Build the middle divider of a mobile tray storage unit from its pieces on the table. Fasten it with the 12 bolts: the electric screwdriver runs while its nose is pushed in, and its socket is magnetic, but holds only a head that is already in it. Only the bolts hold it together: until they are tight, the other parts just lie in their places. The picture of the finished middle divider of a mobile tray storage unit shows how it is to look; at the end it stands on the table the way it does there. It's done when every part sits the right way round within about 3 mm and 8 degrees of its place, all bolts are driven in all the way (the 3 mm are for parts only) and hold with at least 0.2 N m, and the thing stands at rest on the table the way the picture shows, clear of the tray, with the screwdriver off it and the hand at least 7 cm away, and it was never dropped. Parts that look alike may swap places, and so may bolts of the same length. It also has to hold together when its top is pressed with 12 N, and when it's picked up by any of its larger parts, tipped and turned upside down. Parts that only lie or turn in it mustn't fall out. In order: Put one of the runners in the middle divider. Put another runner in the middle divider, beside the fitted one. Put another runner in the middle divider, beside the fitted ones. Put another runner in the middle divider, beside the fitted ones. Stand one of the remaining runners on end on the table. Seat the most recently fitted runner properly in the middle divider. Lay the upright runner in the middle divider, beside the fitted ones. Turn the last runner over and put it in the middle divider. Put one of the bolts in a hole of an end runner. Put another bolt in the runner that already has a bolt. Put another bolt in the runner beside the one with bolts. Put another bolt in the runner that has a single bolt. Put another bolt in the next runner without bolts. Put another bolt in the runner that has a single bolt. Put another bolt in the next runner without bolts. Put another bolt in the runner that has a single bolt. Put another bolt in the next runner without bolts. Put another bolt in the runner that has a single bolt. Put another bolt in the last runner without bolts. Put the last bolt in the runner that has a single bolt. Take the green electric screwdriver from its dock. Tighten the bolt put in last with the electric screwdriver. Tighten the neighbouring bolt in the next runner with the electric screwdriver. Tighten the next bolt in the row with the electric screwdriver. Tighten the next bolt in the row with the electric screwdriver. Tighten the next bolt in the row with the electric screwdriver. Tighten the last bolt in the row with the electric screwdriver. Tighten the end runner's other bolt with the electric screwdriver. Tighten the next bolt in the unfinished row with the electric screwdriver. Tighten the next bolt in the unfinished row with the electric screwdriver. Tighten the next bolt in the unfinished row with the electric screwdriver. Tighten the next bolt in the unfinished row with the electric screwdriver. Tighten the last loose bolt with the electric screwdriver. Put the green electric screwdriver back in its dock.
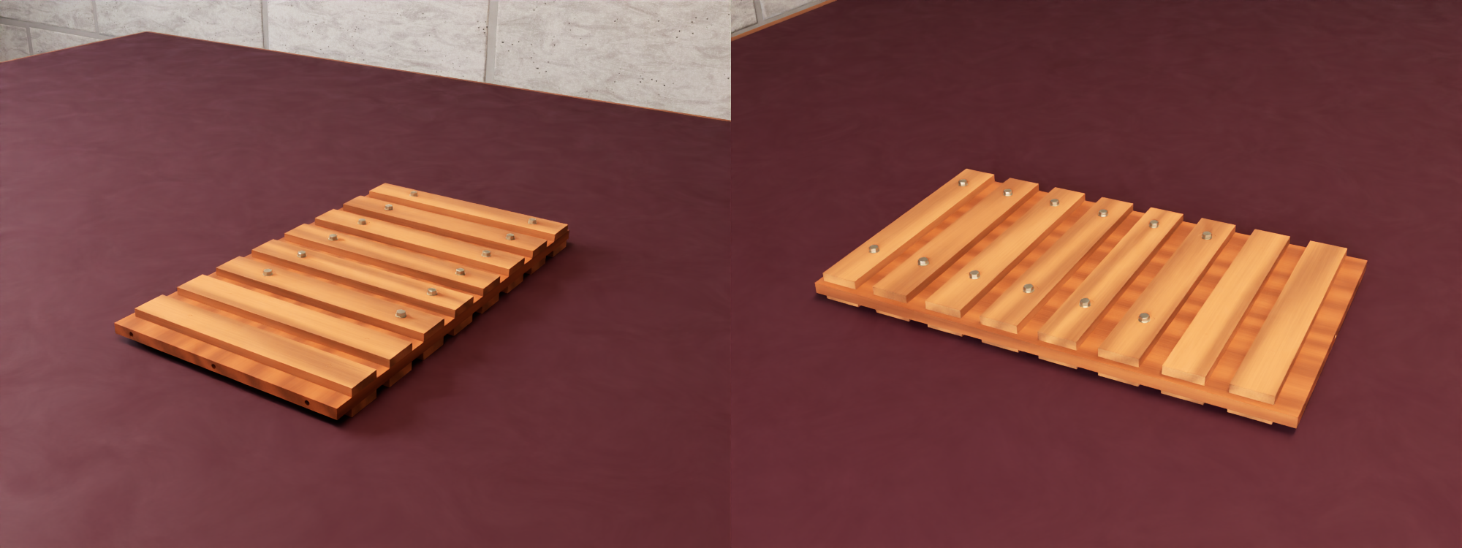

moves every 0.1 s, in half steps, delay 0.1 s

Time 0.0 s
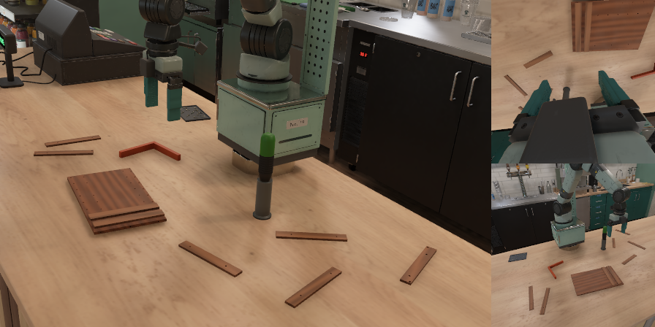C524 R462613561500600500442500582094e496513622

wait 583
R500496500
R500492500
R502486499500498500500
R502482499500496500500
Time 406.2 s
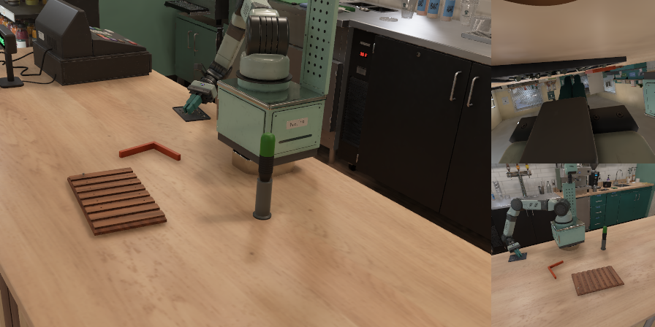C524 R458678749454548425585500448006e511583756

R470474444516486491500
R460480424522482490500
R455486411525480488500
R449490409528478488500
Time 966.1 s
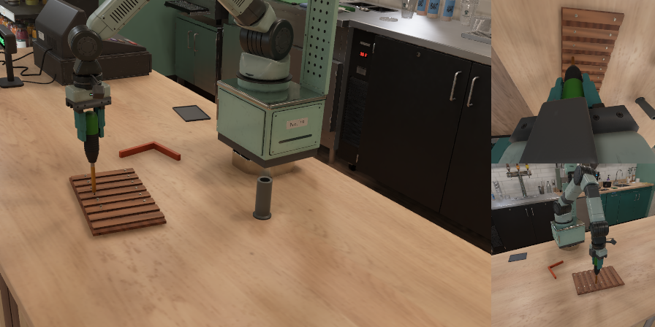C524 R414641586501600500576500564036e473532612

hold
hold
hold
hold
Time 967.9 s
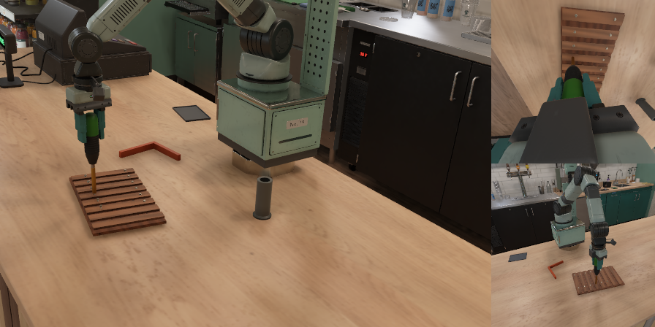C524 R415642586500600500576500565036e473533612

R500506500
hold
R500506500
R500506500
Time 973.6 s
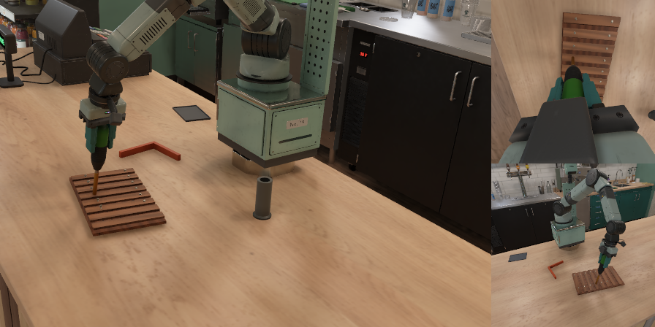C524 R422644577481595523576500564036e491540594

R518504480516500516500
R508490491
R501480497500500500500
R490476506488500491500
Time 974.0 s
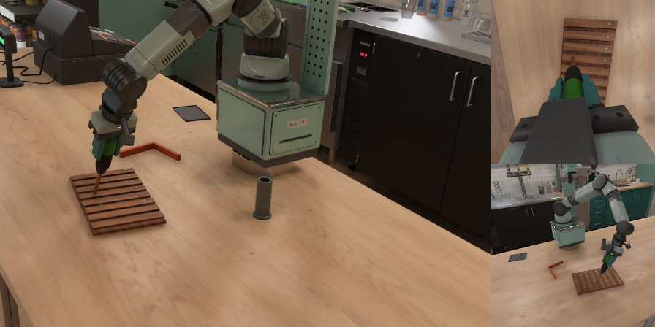C524 R426645573471589535577500564036e500547587

R482480513480500482500
R474480520473500477500
R474482522472500475500
R473484521470500476500
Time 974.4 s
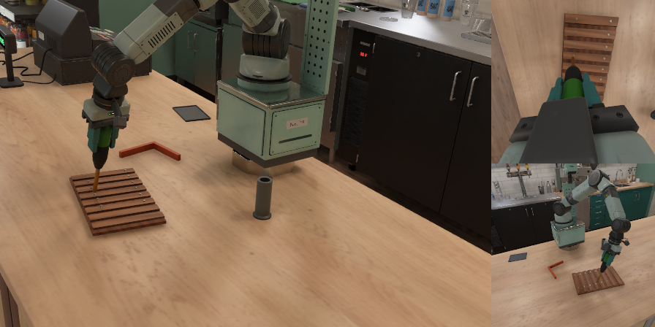C524 R422641575481595523577500564036e492539595

R473488518473500477500
R477492516477500481500
R485496511483500487500
R493496504492500493500
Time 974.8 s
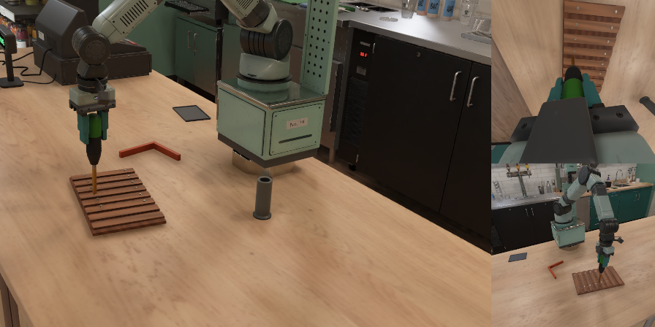C524 R417639579497600504576500564036e478534607

hold
R498498501500500500500
hold
hold
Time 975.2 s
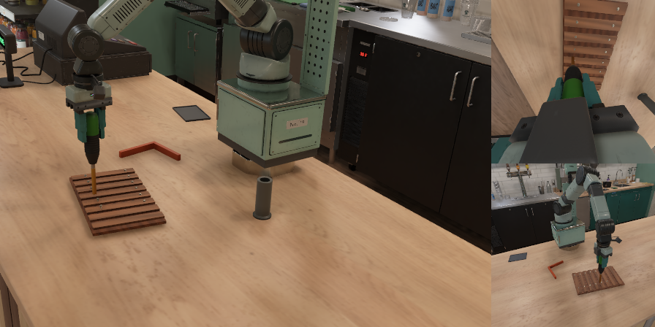C524 R416639580500600500576500564036e476533609

hold
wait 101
R503498498
R506500494
R511502491
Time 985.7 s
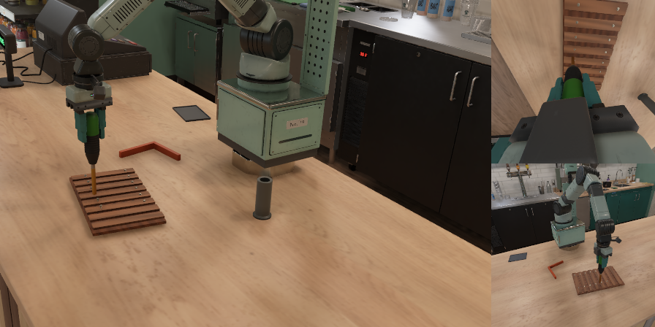C524 R417639579500600500576500564036e476533609

R512504488
R512504488
R507504492
R502504496
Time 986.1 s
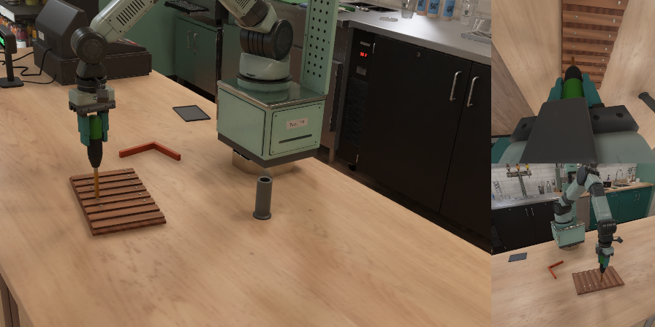C524 R419640577500600500576500564036e477533608

R500504500
R500502500
R500504500
hold
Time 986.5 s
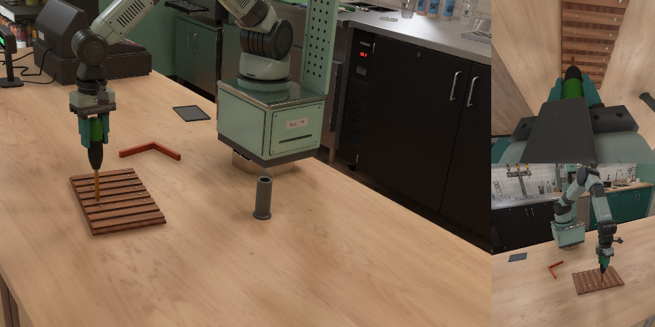C524 R419641577500600500576500564036e477534608

hold
hold
hold
hold
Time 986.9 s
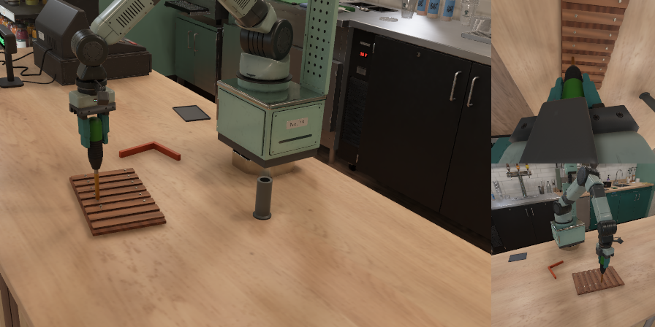C524 R419641577500600500576500564036e477534608

hold
hold
hold
hold
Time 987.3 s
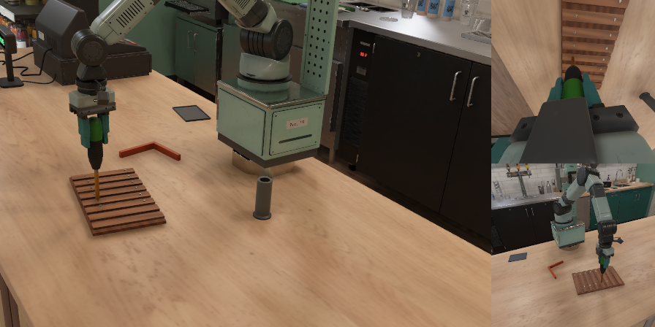C524 R419641577500600500576500564036e477534608

hold
R500504500
R500506500
hold
R500506500
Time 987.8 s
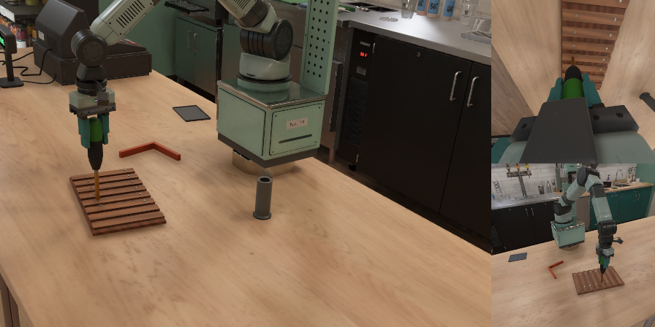C524 R419642577500600500576500564036e477534607

hold
hold
R500506500
hold
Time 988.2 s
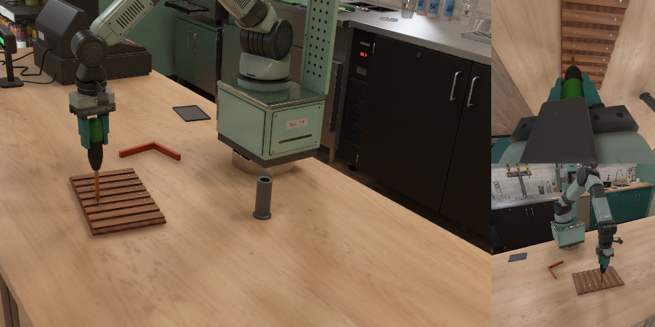C524 R419642577500600500576500564036e476534607

hold
R500506500
R500508500
hold
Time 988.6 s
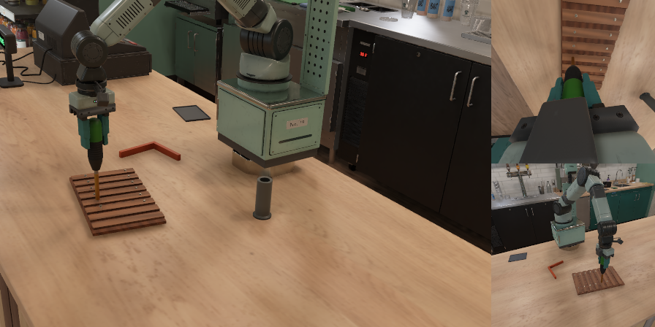C524 R419642577500600500576500564036e476534607

hold
hold
hold
hold
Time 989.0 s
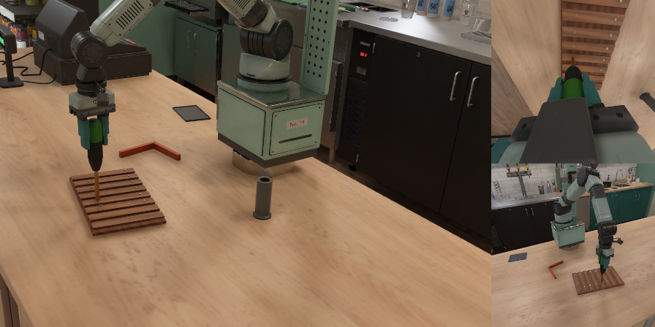C524 R419642577500600500576500564036e476535607

R500508500
hold
hold
hold
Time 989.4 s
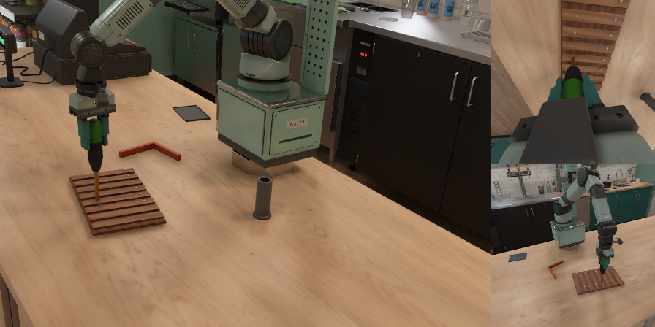C524 R419643577500600500576500564036e476535607

hold
hold
R500508500
hold
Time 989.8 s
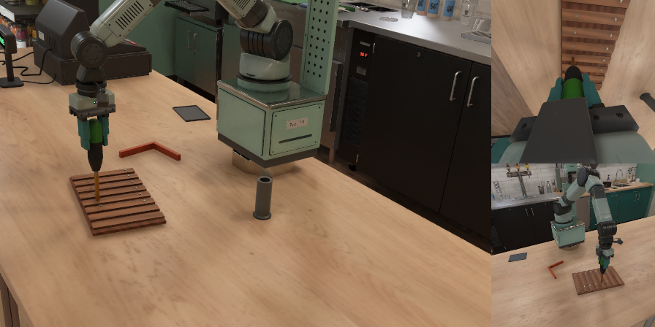C524 R419643577500600500576500564036e476535607

hold
hold
hold
hold
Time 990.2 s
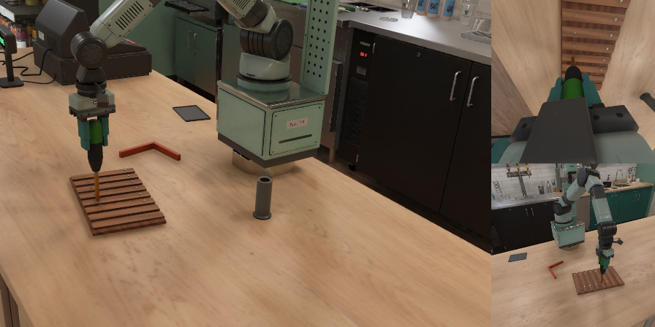C524 R419643577500600500576500564036e476535607

hold
R500508500
hold
hold
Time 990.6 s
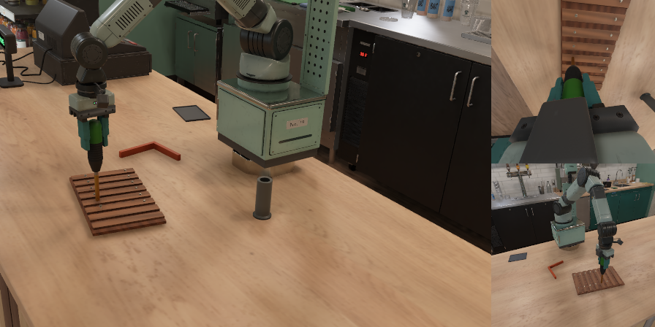C524 R419643577500600500576500564036e476535607

hold
hold
hold
hold
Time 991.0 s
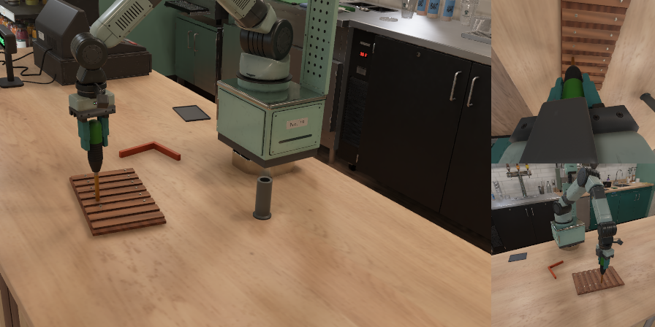C524 R419643577500600500576500564036e476535607

hold
R500508500
hold
hold
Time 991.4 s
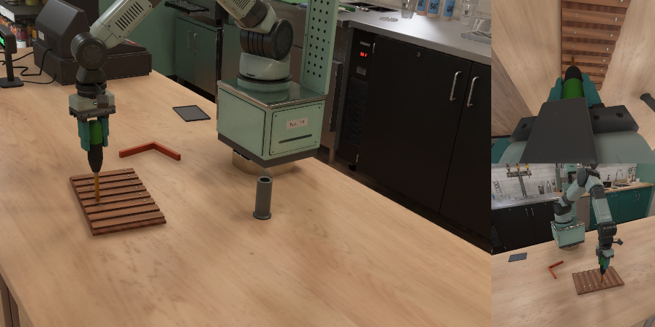C524 R419643577500600500576500564036e476535607

hold
hold
hold
hold
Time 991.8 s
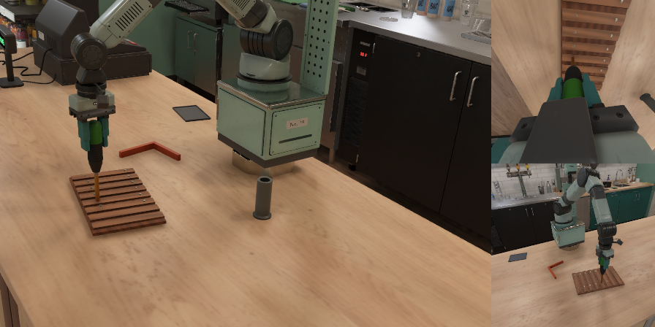C524 R419643577500600500576500565036e476535607

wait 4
Re493500504
hold
hold
hold
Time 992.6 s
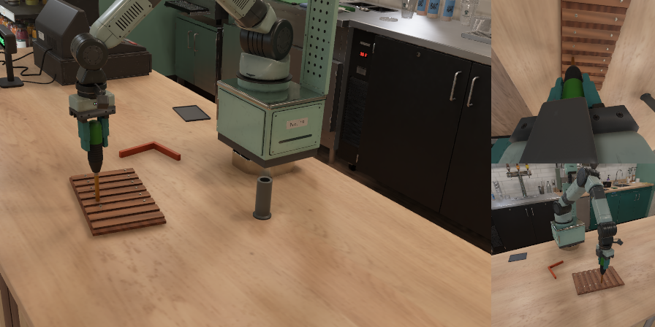C524 R419643577500600500576500564036e475535608

hold
R503504498501500502500
R507502496502500503500
R514502487509500508500
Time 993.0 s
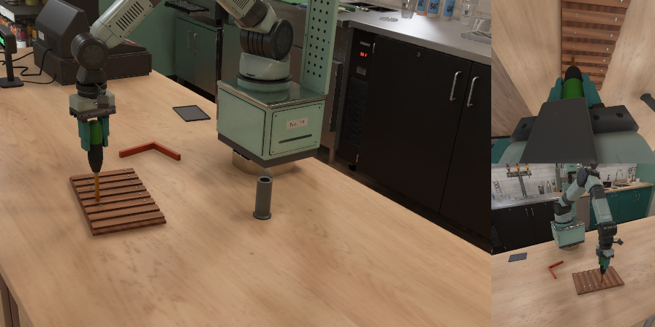C524 R419643577499600501576500564036e475535608

R520502479517500513500
R527506471523500519500
R529508467525500520500
R530512464526500522500
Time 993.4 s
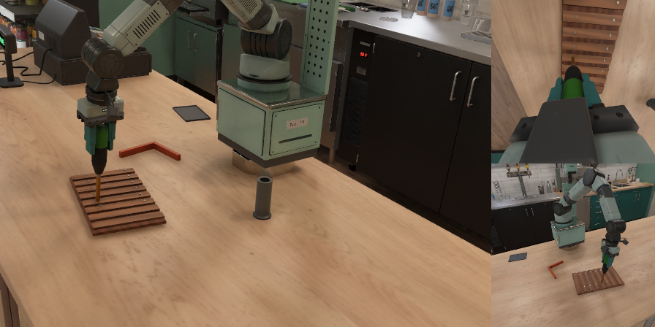C524 R423643572488598514577500564036e485537600

R531514466526500522500
R529512470524500521500
R523508475519500517500
R514496485511500507500
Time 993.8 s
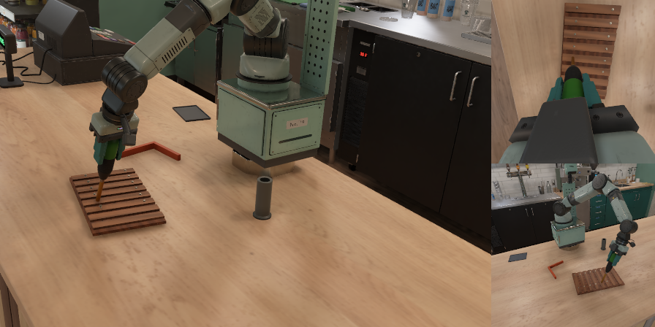C524 R429646565473591532576501564036e499546588

R505486493
R492478502493500495500
R484478509482500485500
R477478516474500478500
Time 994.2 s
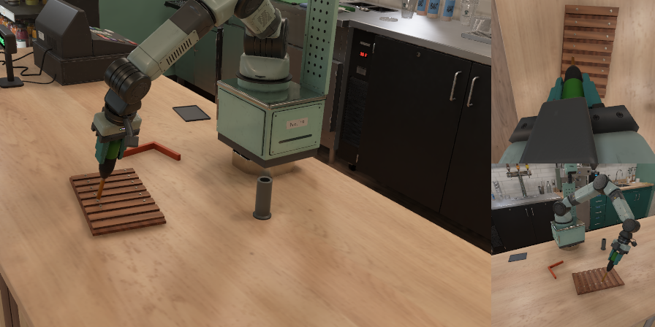C524 R429643564474591531577500564036e501547586

R474480520472500475500
R473482521470500476500
R472484523470500476500
R476490519475500480500
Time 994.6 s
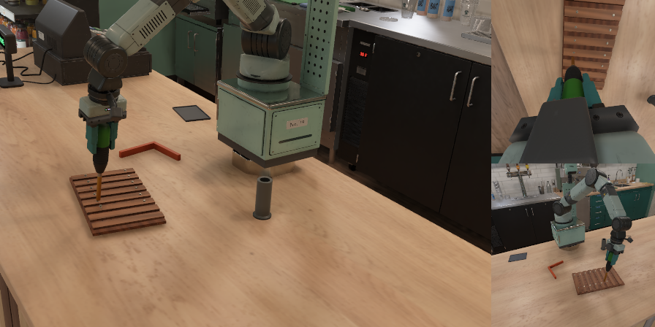C524 R424640568490599511576500564036e488538597

R481494516481500483500
R491498508490500490500
R495498503
hold
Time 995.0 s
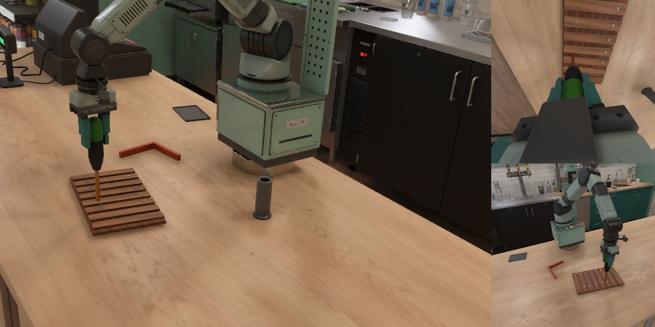C524 R421639571500600500576500564036e478534606

hold
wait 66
R502498499
R504498495
R507500492
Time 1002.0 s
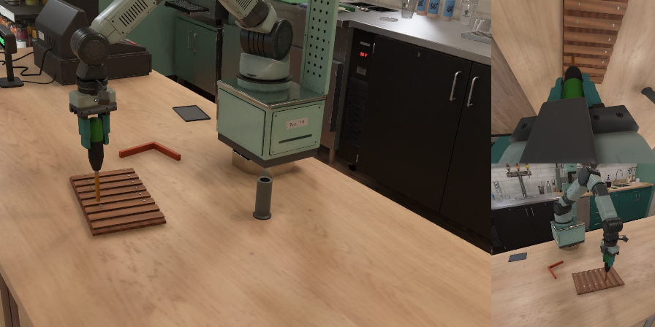C524 R421639571500600500577500564036e478534606

R509502488
R509504488
R507504492
R503506498
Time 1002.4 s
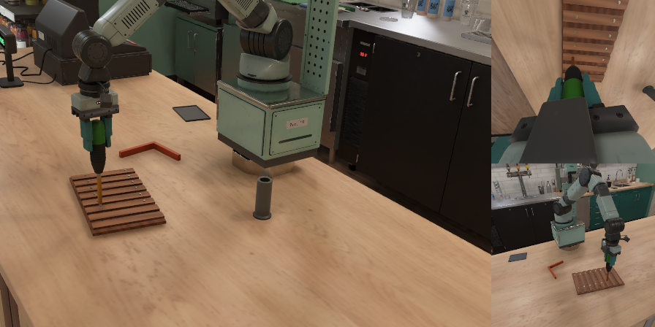C524 R422640568500600500576500564036e479535605

R500504500
R500502500
R500502500
hold
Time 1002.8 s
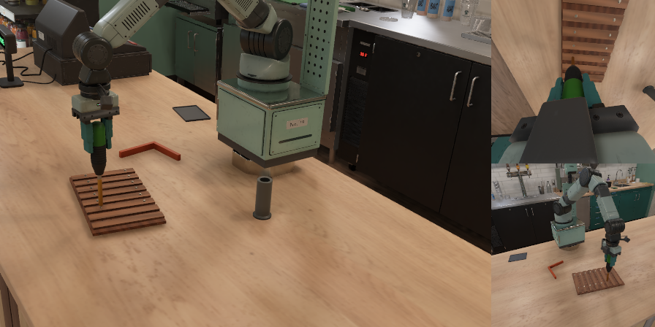C524 R423641568500600500576500564036e479536604

R500504500
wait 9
R500504500
R501506502
hold
R500506500
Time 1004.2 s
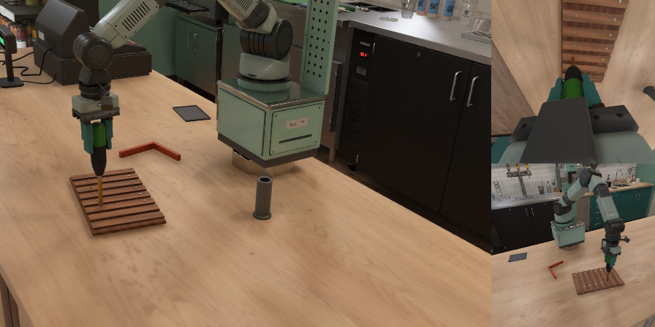C524 R423641568500600500576500564036e479536604

hold
R500506500
hold
R500506500
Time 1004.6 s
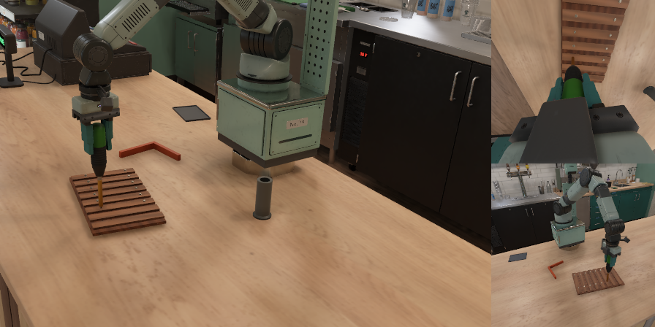C524 R423642568500600500576500564036e479536604

hold
R500506500
hold
R500506500
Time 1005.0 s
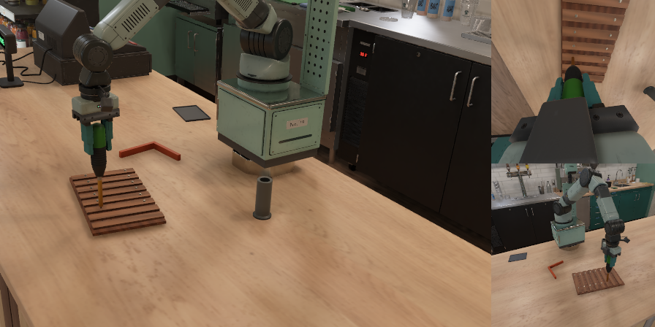C524 R423642568500600500576500564036e479536604

hold
R501508502
hold
hold
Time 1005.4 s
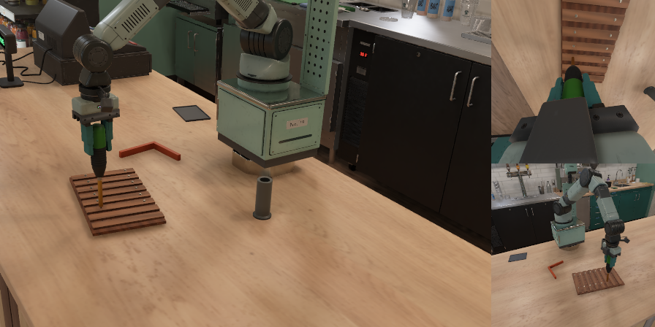C524 R423642568500600500576500564036e479536604

hold
hold
R500506500
hold
